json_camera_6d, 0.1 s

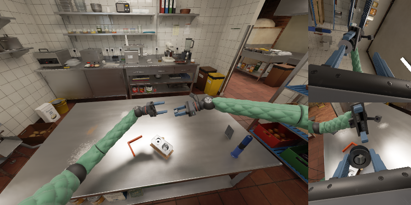R 155 66 713, -88 31 36, 14 -56 81, 48. L 72 34 729, 94 -18 -28, -30 -80 -52, 70. Camera 1531, 0 -82 -58
{"right": {"position": [0.155, 0.066, 0.713], "rotation": [-0.455, -0.766, -0.454, 0.139, -0.564, 0.814], "gripper": 0.048}, "left": {"position": [0.072, 0.034, 0.729], "rotation": [0.132, -0.578, 0.805, -0.304, -0.797, -0.522], "gripper": 0.070}}

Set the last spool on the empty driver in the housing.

{"right": {"position": [0.132, 0.032, 0.712], "rotation": [-0.344, -0.794, -0.501, 0.137, -0.571, 0.810], "gripper": 0.038}, "left": {"position": [0.072, 0.032, 0.728], "rotation": [0.132, -0.578, 0.805, -0.304, -0.797, -0.522], "gripper": 0.070}}
